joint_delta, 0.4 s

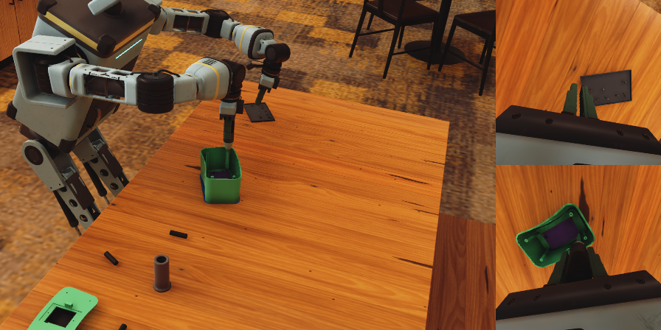R joints 120 11 -99 87 -84 82 -119, 499 2 936, 0 1 -100, -23 97 1, 34. L joints 90 57 -71 86 87 -99 40, 482 390 860, -26 -6 -96, -21 98 -1, 7. Torso joints 426. Base. Camera 1042 -1597 1923, -24 80 -55, 95 32 6

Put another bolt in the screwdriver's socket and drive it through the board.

R501501501500501501499466 L450607487560419678262502
